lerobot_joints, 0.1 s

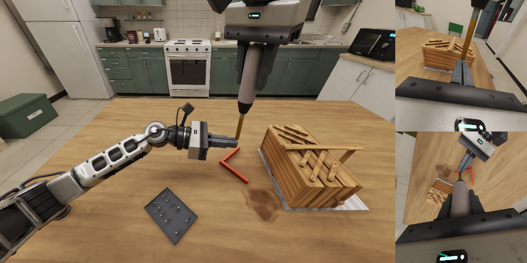R joints 130 25 -98 88 -61 102 -72, 423 -101 385, 9 -9 -99, 71 71 0, 36. L joints 47 28 -56 101 -67 39 -56, 421 -89 211, 0 -99 -12, -100 0 1, 2. Torso joints 360. Base. Camera 126 2 485, 78 2 -62, 2 -100 0
{"right_j1.pos": 129.9, "right_j2.pos": 24.8, "right_j3.pos": -98.3, "right_j4.pos": 88.2, "right_j5.pos": -61.1, "right_j6.pos": 102.2, "right_j7.pos": -72.3, "right_grip.pos": 32, "left_j1.pos": 46.6, "left_j2.pos": 27.7, "left_j3.pos": -56.4, "left_j4.pos": 101.3, "left_j5.pos": -67.1, "left_j6.pos": 38.8, "left_j7.pos": -56.4, "left_grip.pos": 1, "t1.pos": 360.0, "forward.pos": 0.0, "left.pos": 0.0, "turn_left.pos": 0.0}

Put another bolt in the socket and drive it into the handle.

{"right_j1.pos": 130.0, "right_j2.pos": 24.8, "right_j3.pos": -98.3, "right_j4.pos": 88.1, "right_j5.pos": -61.0, "right_j6.pos": 102.3, "right_j7.pos": -72.3, "right_grip.pos": 23, "left_j1.pos": 47.3, "left_j2.pos": 27.8, "left_j3.pos": -56.5, "left_j4.pos": 101.7, "left_j5.pos": -67.3, "left_j6.pos": 38.7, "left_j7.pos": -55.4, "left_grip.pos": 0, "t1.pos": 360.2, "forward.pos": -0.2, "left.pos": 0.0, "turn_left.pos": 0.0}
